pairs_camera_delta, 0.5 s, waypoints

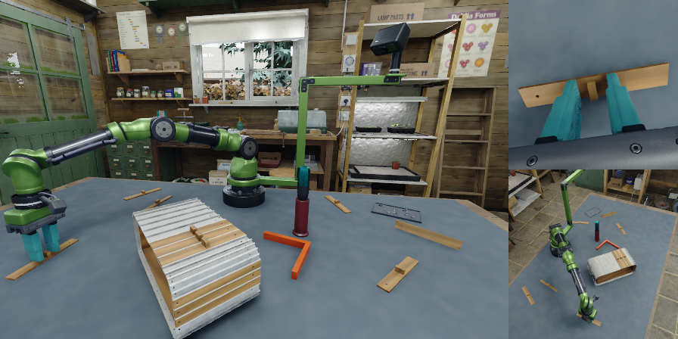R -518 202 580, -1 97 24, -16 24 -96, 30. Camera 366, 0 -97 -26

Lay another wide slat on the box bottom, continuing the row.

position x=+0 y=+0 z=+0 rotation rx=-0.1 ry=+0.2 rz=+0.0 grip=-30
